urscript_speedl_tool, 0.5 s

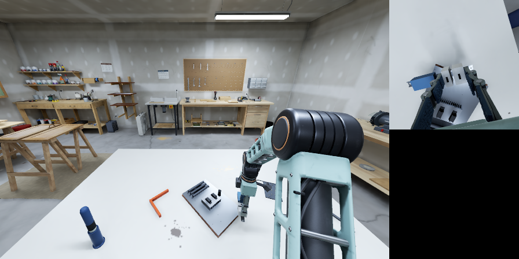R 243 605 462, 0 100 -1, -22 -1 -98, 50. Base. Camera 720, 0 37 93, 100 0 0

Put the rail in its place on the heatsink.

speedl(in_tool([-0.117, 0.023, 0.003, -0.01, -0.01, 0.71]), a=5)
rq_move(181)
set_base([0.000, 0.000, 0.000])
